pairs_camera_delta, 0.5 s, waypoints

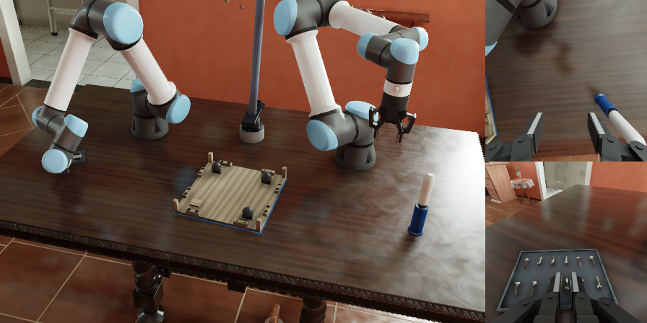R -657 -16 1873, -22 -6 97, 97 -13 21, 11. L 444 -80 1546, -1 83 56, 94 19 -27, 56. Camera 1075, 1 -83 -56

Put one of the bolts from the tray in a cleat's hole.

R: position x=+0 y=+7 z=+6 rotation rx=-0.1 ry=+0.0 rz=+0.0 | L: position x=+0 y=+0 z=+0
